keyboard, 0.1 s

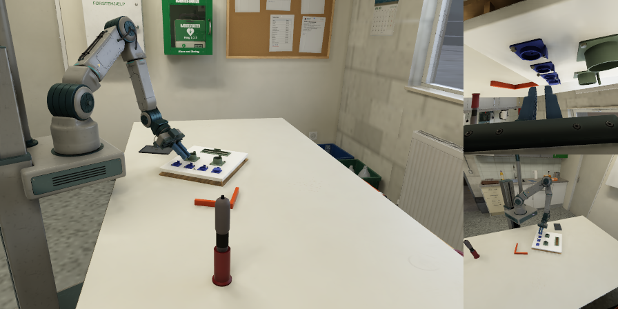R -178 487 1314, 68 57 -45, 55 0 83, 12. Base. Camera 569, 1 34 94, 100 -2 0

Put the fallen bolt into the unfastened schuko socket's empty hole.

> a1 f1 l1
